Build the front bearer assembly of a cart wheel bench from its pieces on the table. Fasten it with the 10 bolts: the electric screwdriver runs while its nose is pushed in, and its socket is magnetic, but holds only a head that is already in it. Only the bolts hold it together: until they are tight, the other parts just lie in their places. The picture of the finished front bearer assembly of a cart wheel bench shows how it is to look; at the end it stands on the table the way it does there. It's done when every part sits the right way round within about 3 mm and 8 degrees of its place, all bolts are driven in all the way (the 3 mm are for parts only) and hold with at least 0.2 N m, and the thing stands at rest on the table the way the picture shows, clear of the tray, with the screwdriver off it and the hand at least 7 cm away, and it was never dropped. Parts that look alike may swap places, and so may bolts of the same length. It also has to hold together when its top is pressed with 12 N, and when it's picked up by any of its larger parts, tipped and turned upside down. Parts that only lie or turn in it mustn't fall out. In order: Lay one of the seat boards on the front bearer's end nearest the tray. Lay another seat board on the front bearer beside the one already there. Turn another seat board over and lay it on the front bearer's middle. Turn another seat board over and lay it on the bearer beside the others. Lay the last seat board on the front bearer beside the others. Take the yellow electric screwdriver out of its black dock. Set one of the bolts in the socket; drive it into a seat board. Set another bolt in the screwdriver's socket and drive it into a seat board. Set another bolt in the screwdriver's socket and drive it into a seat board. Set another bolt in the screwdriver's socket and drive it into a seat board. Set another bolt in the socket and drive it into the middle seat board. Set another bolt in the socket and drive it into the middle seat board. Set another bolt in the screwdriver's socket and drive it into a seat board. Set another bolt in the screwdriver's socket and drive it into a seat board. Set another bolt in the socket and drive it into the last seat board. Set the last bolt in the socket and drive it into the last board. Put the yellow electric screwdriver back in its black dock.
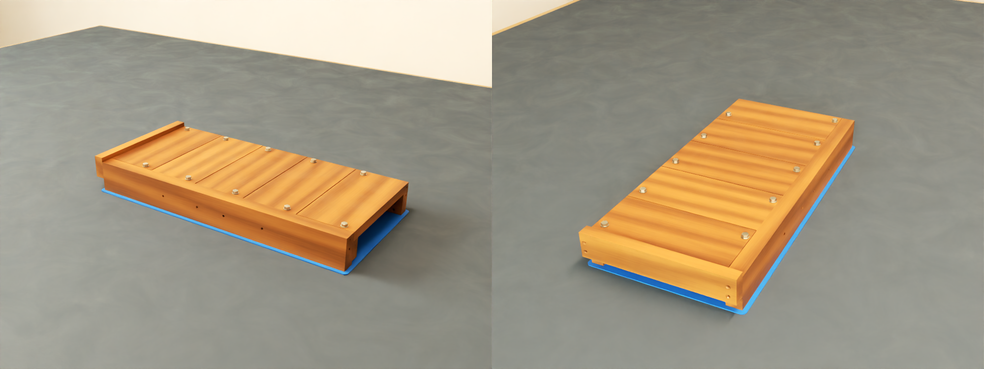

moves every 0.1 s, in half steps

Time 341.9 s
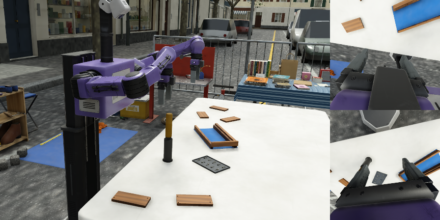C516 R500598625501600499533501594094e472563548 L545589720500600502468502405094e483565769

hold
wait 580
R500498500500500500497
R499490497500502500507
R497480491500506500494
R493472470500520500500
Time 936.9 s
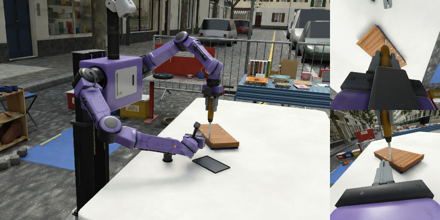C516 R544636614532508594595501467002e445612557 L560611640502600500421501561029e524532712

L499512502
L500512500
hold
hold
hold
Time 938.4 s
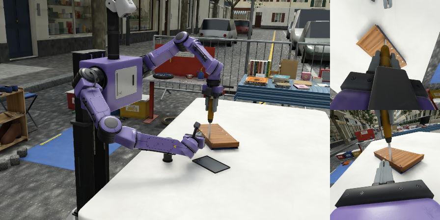C516 R544636614532508594595501467002e445612557 L560612640502600500421501561029e525532712

hold
hold
hold
hold
hold
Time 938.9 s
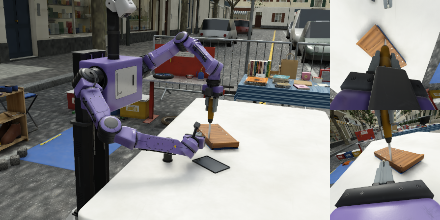C516 R544636614532508594595501467002e445612557 L560612640502600500421501561030e525532712

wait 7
L500508500
L500506500
L500502500
L500494500
L500484500
L501468498
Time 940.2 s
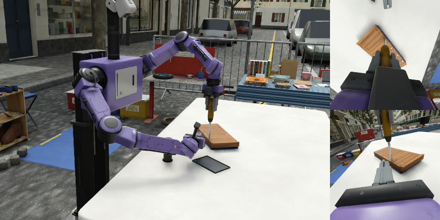C516 R544636614532508594595501467002e445612557 L560611640502600500421501561030e524531712

L497450495
L489432484
L480428470
L472426451e481480468
L464428436
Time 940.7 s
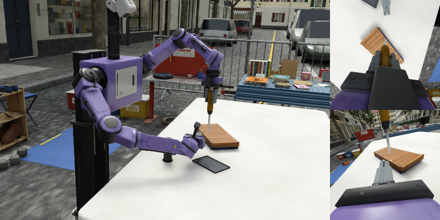C516 R544636615532508594595501467002e445612557 L557598636501600500421501561030e521527709

L457428425
L454434422
L455450426
L460472436
L468496450
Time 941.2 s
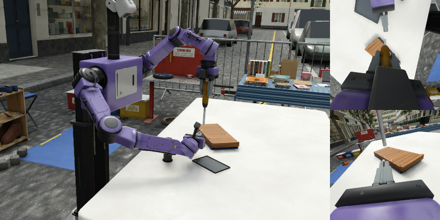C516 R544636614532508594595501467002e445612557 L548586620502600501421501561030e515524697

L477510461
L483516474
L489512484
hold
hold
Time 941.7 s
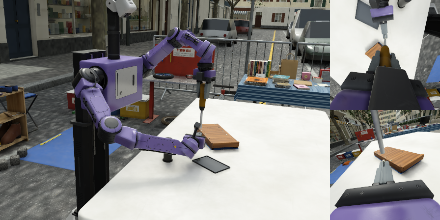C516 R544636614532508594595501467002e445612557 L545589614501600500421501561030e514526692

L500500500
hold
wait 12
L497502501
L497506501
L496512501
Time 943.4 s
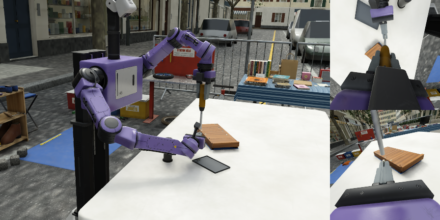C516 R544636614532508594595501467002e445612557 L544589614501600500421501561030e514526692

L497516501
L497518501
R500498500 L497518501
L496514499
L498512499
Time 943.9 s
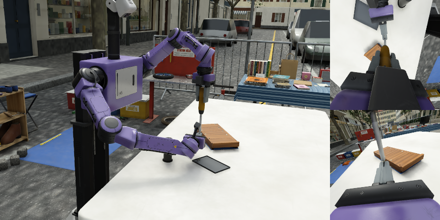C516 R544636614532508594595501467002e445612557 L544593614502600500421501561030e515526692

L498510499
L498512499
L498512499
L499512502
hold
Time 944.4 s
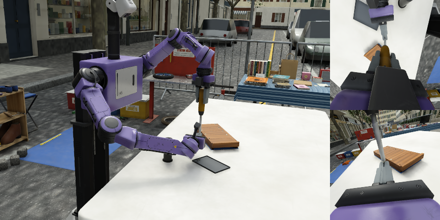C516 R544637614532509594595501467002e445612557 L544594614502600500421501561030e515527692

L499508502
L499504502
hold
L497500501e506506502
L497496501
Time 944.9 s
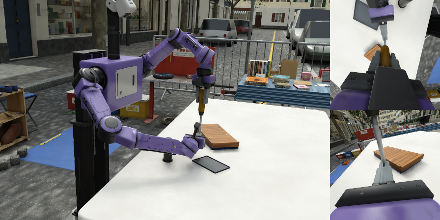C516 R544636614532508594595501467002e445612557 L544594614502600500421501561030e515527692

L497496501
hold
hold
L497500501
hold
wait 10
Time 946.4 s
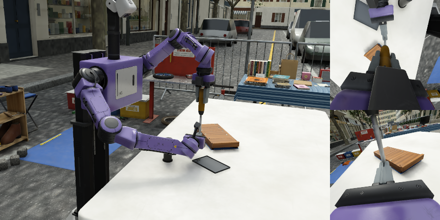C516 R544636614532508594595501468002e445612557 L544594614502600500421502561030e515527693

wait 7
R500500500500500500514
R500500500500500500508
hold
L500498500
hold
hold
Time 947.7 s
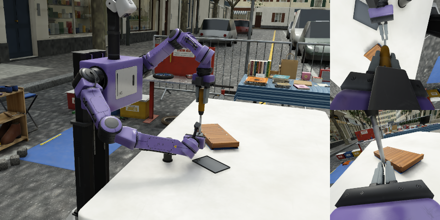C516 R544636614532508594595501468010e445612557 L544594614502600500421501561030e516527692

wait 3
R497498501
hold
R496498494 L500492500
R494498487 L500484500
R491500476497500503500 L506476506
